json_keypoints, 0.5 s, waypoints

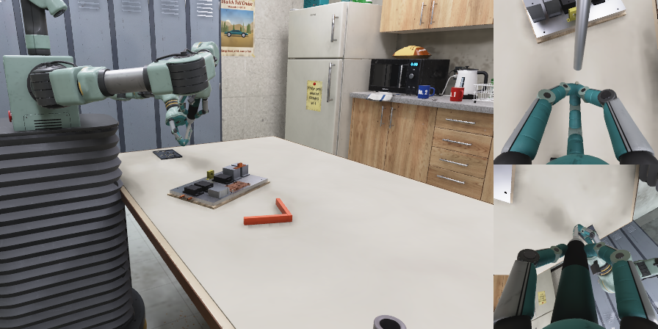R 487 -75 242, 2 57 -82, -42 75 51, 27, tips 0 -22 146, 19 12 146, -17 10 146. L 487 36 107, 0 -62 -78, -83 -43 34, 0, tips 0 4 146, 4 -1 146, -5 -4 146. Base. Camera -10 -1335 421, 48 83 -27, 87 -50 1
{"right": {"points": [484.8, -143.6, 340.1, 497.1, -92.0, 229.9, 477.4, -57.2, 253.9], "thumb": [0.0, -21.9, 145.8], "index": [19.0, 11.5, 145.7], "middle": [-16.8, 10.4, 146.0]}, "left": {"points": [487.0, 110.6, 200.5, 478.7, 31.6, 110.0, 495.4, 40.2, 103.1], "thumb": [0.0, 4.1, 145.5], "index": [4.4, -0.8, 145.6], "middle": [-4.9, -4.3, 146.4]}, "base": [0.0, 0.0, 0.000]}

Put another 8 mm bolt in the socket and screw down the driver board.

{"right": {"points": [484.6, -144.3, 341.1, 493.9, -87.5, 234.6, 480.4, -63.4, 251.1], "thumb": [0.0, 7.3, 128.7], "index": [-17.2, -12.2, 112.6], "middle": [16.0, -9.4, 120.0]}, "left": {"points": [488.1, 74.8, 235.0, 459.7, 3.4, 136.6, 516.8, 37.8, 119.2], "thumb": [0.0, -25.3, 122.3], "index": [-32.0, 17.8, 108.2], "middle": [31.8, 18.3, 108.4]}, "base": [0.0, 0.2, 0.000]}
